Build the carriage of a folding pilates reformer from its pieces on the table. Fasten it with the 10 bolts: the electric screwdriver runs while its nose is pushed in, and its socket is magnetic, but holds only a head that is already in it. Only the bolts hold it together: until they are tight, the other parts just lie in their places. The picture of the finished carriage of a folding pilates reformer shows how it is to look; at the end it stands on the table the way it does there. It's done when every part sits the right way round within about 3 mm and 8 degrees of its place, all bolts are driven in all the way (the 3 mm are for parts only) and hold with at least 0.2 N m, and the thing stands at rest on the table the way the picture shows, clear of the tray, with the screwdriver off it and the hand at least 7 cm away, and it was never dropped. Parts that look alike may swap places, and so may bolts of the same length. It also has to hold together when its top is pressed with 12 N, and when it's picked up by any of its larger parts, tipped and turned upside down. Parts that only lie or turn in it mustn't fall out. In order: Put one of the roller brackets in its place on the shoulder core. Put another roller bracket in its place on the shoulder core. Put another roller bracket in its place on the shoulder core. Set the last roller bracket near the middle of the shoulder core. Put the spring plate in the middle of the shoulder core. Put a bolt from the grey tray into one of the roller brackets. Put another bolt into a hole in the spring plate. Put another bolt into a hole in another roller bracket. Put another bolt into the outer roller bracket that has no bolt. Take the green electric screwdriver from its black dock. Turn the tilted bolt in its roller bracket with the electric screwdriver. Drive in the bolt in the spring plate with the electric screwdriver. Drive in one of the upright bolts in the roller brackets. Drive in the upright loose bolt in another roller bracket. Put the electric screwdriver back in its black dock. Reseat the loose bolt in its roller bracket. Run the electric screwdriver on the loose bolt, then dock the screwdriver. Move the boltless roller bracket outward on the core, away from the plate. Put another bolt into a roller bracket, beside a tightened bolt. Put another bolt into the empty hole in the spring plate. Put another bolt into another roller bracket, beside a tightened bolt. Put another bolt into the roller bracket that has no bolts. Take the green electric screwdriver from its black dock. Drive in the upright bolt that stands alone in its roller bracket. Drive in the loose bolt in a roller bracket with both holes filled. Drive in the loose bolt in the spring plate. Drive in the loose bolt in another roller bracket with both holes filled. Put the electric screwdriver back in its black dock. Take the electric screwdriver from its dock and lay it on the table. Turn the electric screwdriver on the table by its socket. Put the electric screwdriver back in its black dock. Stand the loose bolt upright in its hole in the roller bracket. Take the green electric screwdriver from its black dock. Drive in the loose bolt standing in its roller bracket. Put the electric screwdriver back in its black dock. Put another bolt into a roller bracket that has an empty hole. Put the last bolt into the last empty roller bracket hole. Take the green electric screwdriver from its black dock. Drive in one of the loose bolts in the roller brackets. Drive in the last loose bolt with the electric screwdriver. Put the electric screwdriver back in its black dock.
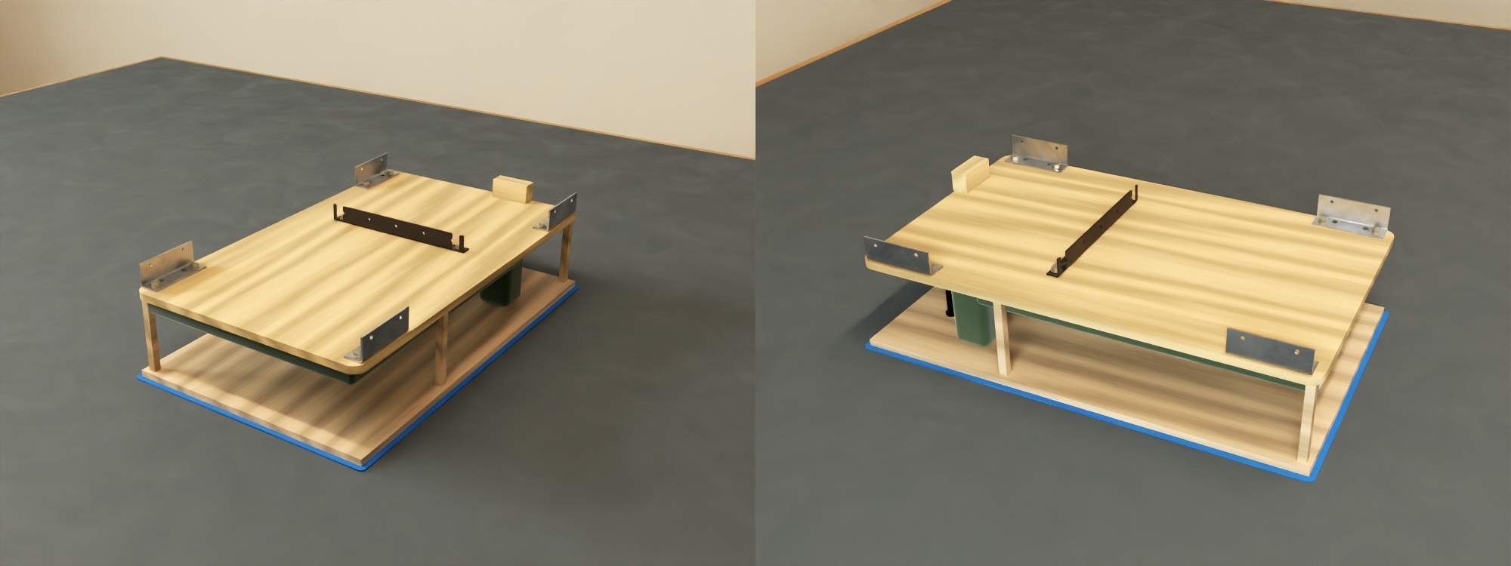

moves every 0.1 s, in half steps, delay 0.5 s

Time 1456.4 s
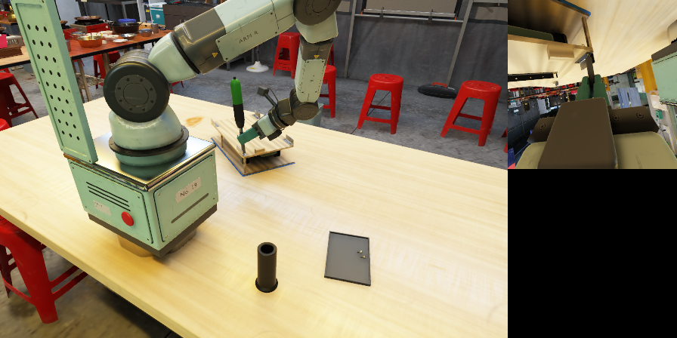C531 R490614480425560528461494408011e526509423

hold
Re472474559
hold
hold
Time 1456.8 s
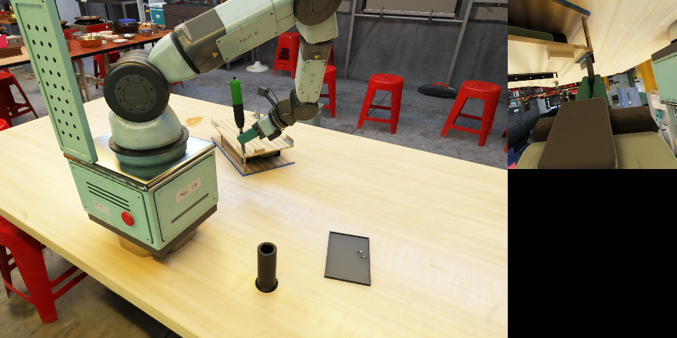C531 R490614480425560528461494408011e526508424

R500500500
hold
hold
R500500500
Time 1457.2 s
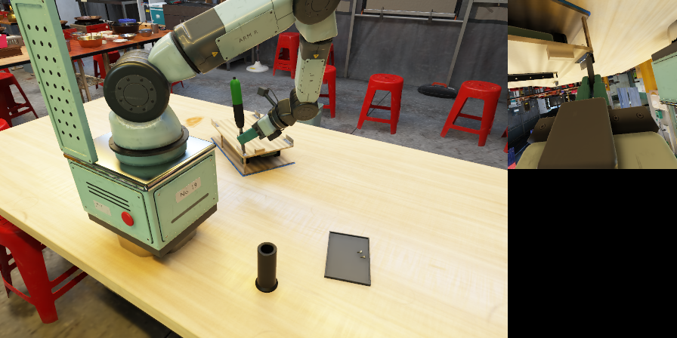C531 R490614480425560528461495408011e522505431

hold
hold
hold
hold
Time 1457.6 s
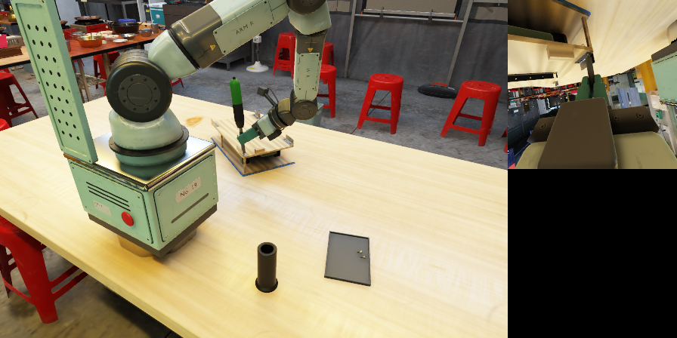C531 R490614480425560528461494408011e522505431

hold
hold
hold
hold
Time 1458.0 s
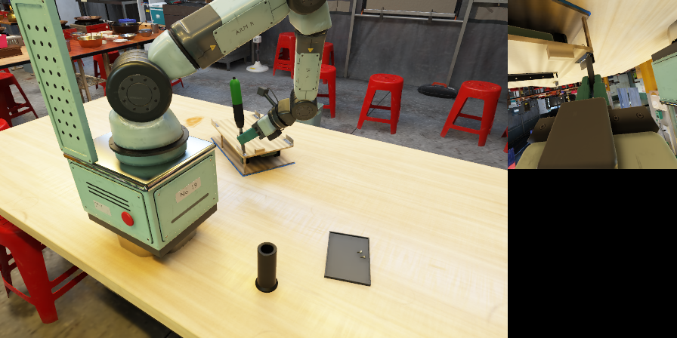C531 R490614480425560528461494408011e522505431

hold
hold
hold
hold
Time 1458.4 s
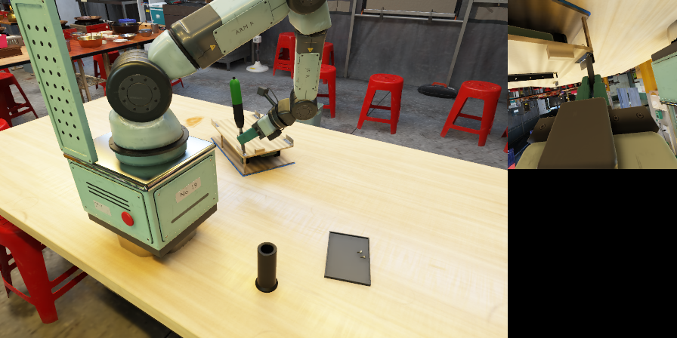C531 R490614480425560528461494408011e522505431

hold
hold
hold
hold
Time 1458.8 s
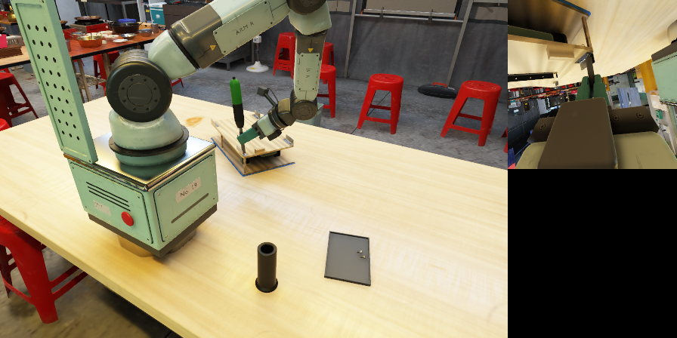C531 R490614480425560528461494408011e522505431

hold
hold
hold
hold
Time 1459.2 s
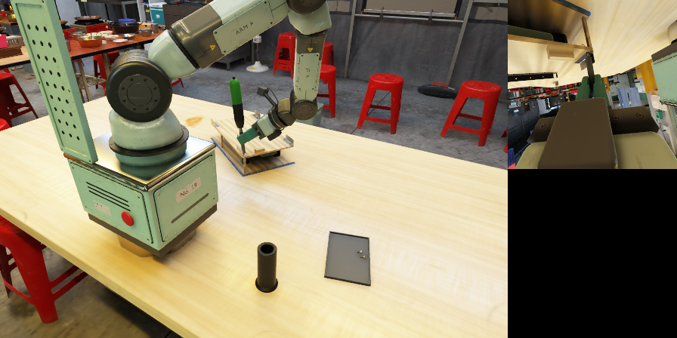C531 R490614480425560528461494408011e522505431

hold
hold
hold
hold
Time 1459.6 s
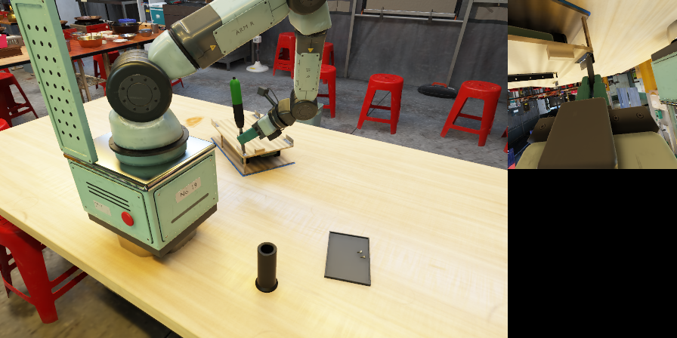C531 R490614480425560528461494408011e522505431

hold
hold
hold
hold
hold
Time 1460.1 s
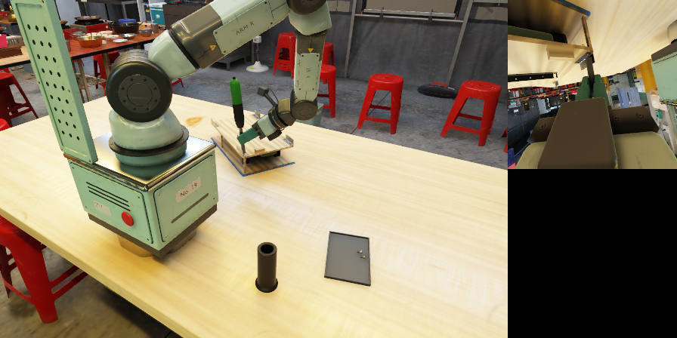C531 R490614480425560528461494408011e522505431

hold
hold
hold
hold
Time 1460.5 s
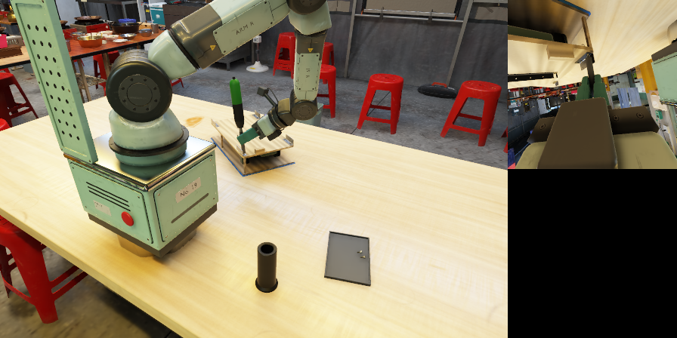C531 R490614480425560528461494408011e522505431

hold
hold
hold
hold
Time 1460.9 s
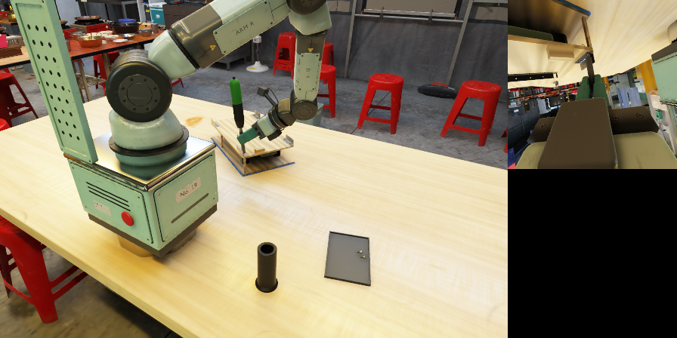C531 R490614480425560527461494408011e522505431

hold
hold
hold
hold
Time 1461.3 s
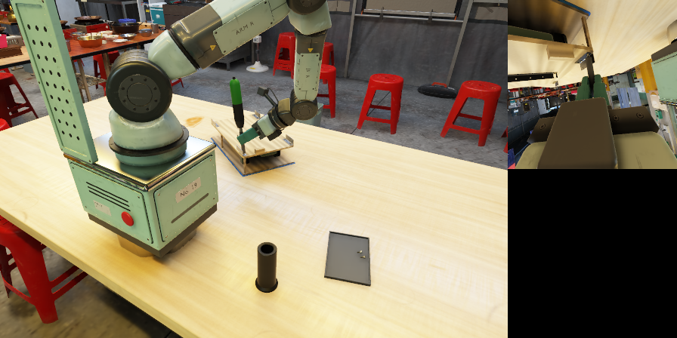C531 R490614480425560528461494408011e522505431

hold
hold
hold
hold
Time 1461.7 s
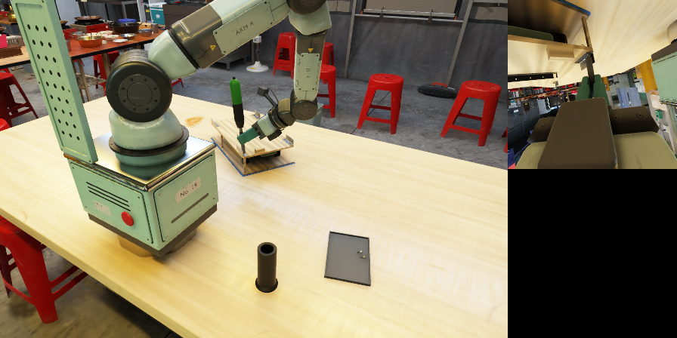C531 R490614480425560528461494408011e522505431

hold
hold
hold
hold
